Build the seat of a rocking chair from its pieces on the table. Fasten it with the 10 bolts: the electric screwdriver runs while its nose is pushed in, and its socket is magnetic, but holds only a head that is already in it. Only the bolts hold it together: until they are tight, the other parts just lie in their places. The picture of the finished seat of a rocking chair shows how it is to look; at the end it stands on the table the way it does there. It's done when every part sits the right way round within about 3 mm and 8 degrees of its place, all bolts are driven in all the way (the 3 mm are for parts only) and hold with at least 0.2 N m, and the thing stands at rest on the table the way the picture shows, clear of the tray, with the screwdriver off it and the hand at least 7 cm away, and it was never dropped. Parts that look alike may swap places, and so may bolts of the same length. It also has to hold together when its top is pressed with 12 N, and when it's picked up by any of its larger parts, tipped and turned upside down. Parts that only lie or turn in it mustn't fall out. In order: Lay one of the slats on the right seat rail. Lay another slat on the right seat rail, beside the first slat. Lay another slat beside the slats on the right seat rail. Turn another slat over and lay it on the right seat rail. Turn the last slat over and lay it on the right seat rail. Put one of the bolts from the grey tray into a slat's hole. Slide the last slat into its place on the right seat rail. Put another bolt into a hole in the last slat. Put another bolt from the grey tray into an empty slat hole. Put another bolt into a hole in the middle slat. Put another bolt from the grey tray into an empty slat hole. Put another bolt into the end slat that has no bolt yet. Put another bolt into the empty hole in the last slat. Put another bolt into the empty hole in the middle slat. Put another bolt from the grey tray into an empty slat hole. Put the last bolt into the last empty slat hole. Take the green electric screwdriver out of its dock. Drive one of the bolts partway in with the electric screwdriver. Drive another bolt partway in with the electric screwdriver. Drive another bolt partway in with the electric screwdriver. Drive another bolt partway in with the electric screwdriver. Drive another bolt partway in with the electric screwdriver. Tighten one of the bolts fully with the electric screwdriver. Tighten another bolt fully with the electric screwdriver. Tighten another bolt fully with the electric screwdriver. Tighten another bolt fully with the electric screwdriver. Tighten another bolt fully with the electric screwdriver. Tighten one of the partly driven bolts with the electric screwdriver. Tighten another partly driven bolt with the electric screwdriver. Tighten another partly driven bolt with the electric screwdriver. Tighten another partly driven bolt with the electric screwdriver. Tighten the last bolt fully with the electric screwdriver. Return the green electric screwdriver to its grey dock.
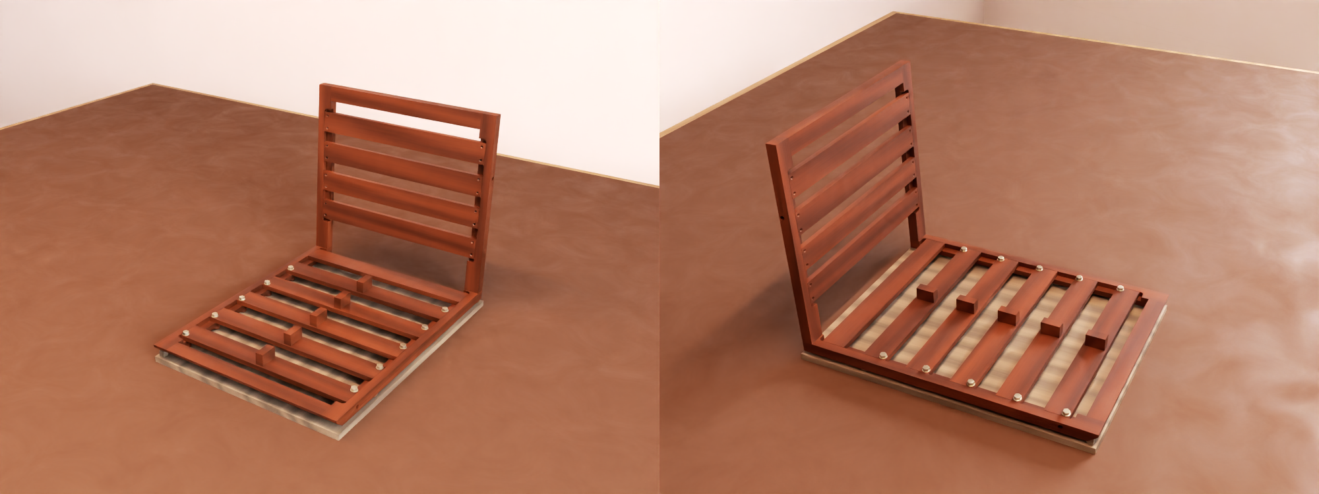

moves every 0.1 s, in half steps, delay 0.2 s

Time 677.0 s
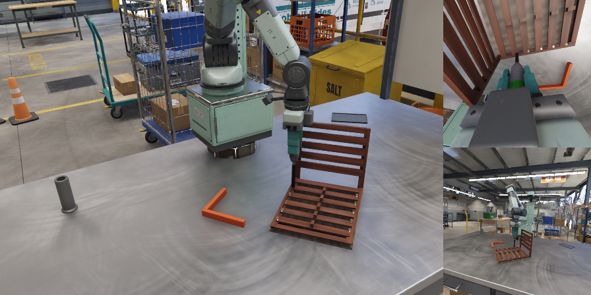C527 R545628495500600500459500409030e500504514

hold
hold
R500498500
R502496501
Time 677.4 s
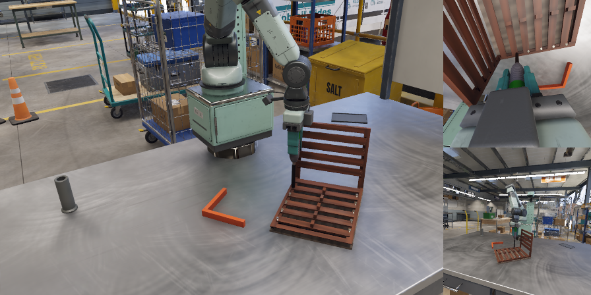C527 R545628495500600500459500409030e500504514

hold
hold
hold
hold
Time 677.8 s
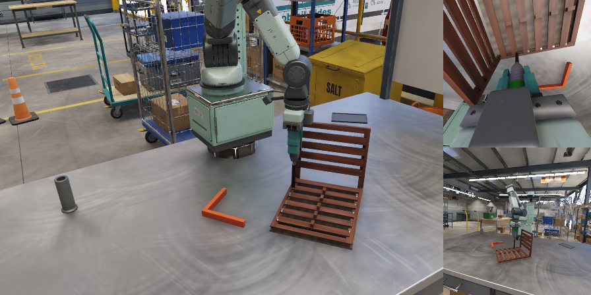C527 R545628495500600500459500409030e501503514

hold
hold
hold
hold
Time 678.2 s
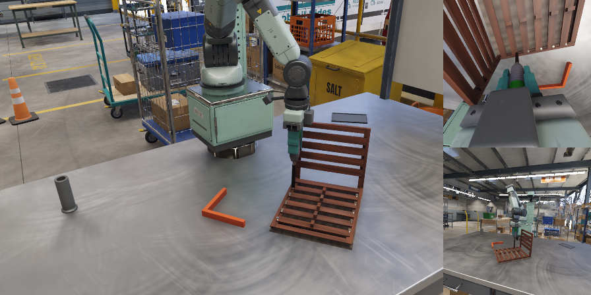C527 R545628495500600500459500409030e501503514

hold
hold
R497500495503500497500
R495500490510500495500
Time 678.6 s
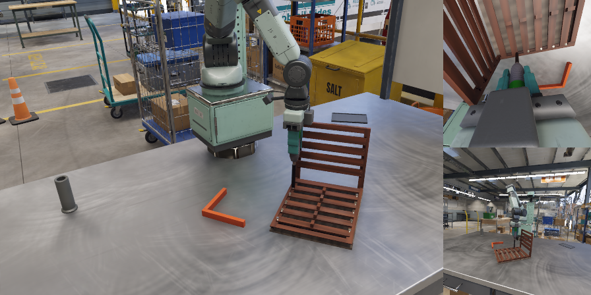C527 R545628495500600500459500409030e501503514

R492502480517500493500
R488502473525500489500e426550455
R484506465528500486500
R485508463530500485500
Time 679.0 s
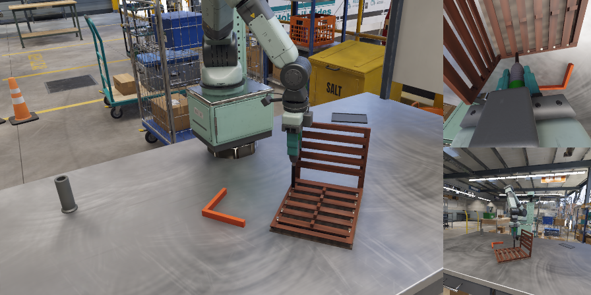C527 R544628493502600507459508409030e495507510

R486510466528500486500
R485510468526500485500
R488508473520500490500
R492508479515500492500
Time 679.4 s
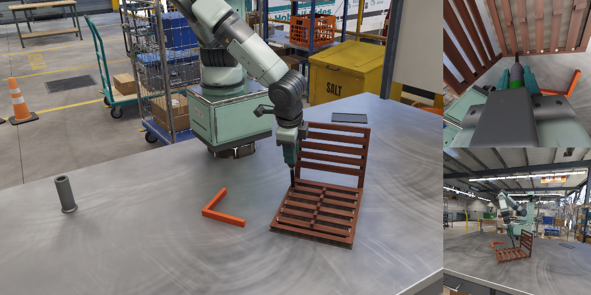C527 R541629485513594531461533414030e479522500

R495502488510500495500
R496496494507502498500
R498490499500502500500
R501486503496500501500
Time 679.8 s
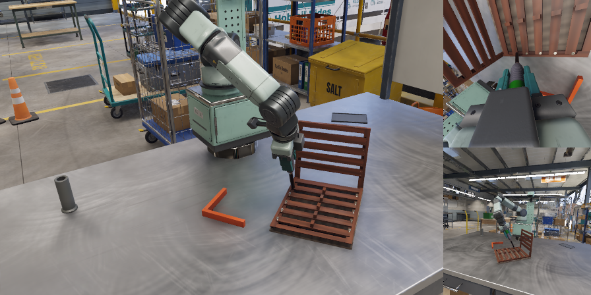C527 R539631481519588543464547419030e474532496

R504482508488500505500
R505480512480500508500
R507482517475500513500
R508482520470500515500
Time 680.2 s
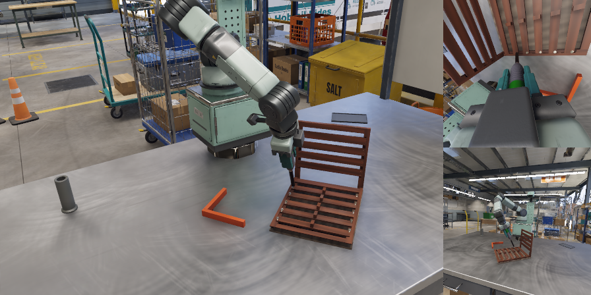C527 R539628481518590539463543418030e474528497

R508484521468500515500
R506490519470500514500e548442541
R508494515475500511500
R506498513480500508500
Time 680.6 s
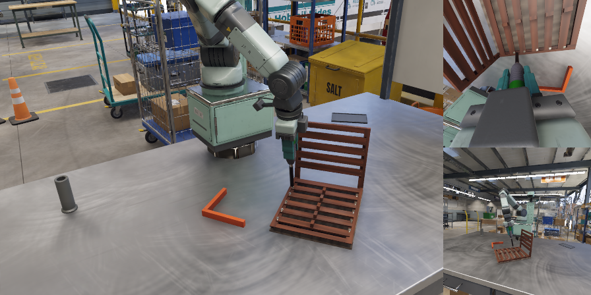C527 R540625486508598519460520411030e483513506

R504502508486500506500
R503504503490500505500
R501502503495500503500
hold
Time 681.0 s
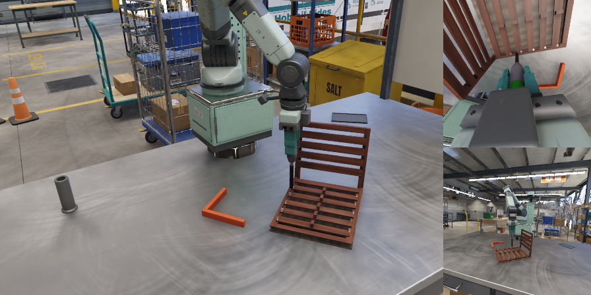C527 R542625488502600503459503409030e492505512

hold
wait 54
R499498497
R498498493
R497500491
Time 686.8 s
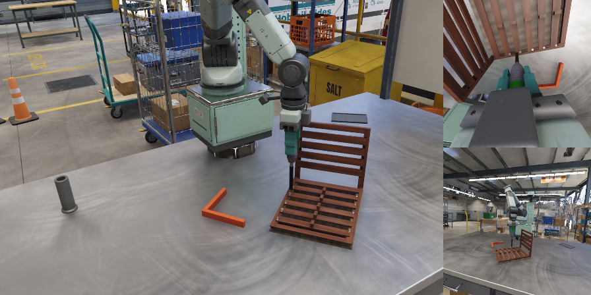C527 R542625489501600500459501409030e494505512

R497500491
R497500491
R496500492
R497502497
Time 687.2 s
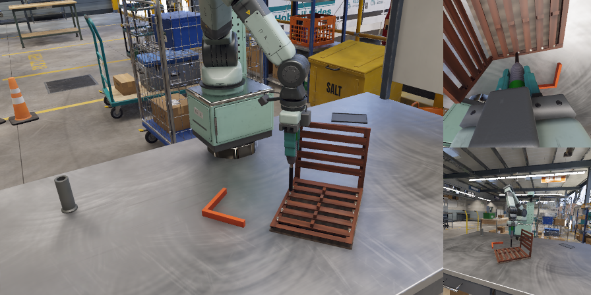C527 R541625487501600500459501409030e494505512

R498504499
R500504500
hold
R500500500
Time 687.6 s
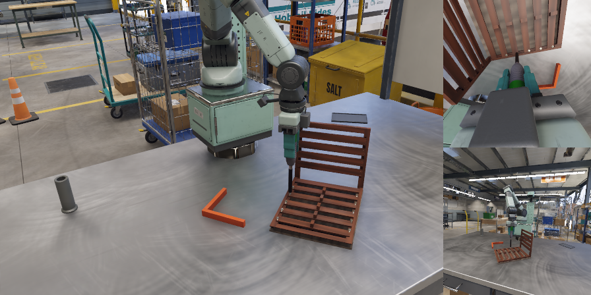C527 R541626486501600500459501409030e493506511

R500502500
hold
R500500500
hold
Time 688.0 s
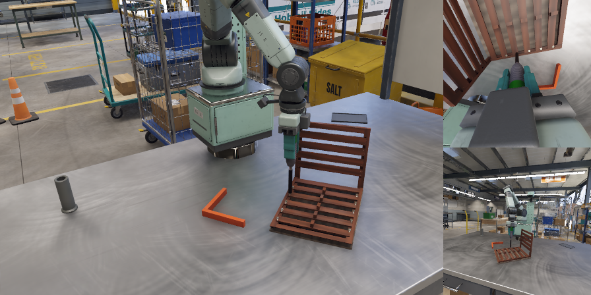C527 R541627486501600500459501409030e494506511

hold
R498500499
hold
R497500497
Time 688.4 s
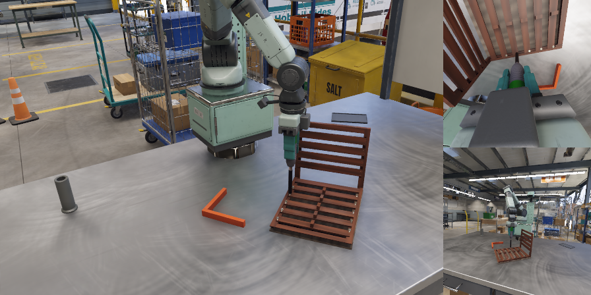C527 R541627486500600501459501409030e494506511

hold
hold
hold
R500500500
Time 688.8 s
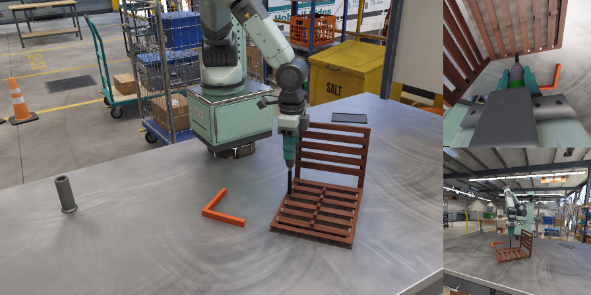C527 R540627485501600501459501409030e493506511

R500502500
R500502500
R499504502
hold
